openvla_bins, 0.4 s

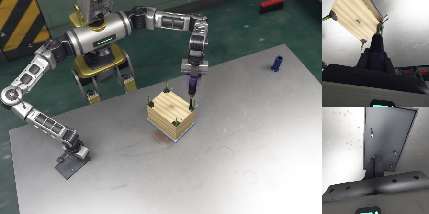R -394 254 1498, 0 57 82, -92 -31 22, 2. L 142 -95 1370, -2 80 61, 99 9 -8, 34. Base. Camera 2148, -1 -57 -82

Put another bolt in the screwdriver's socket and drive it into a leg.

128 123 122 128 129 125 0 128 129 129 128 128 128 55 128 128 128
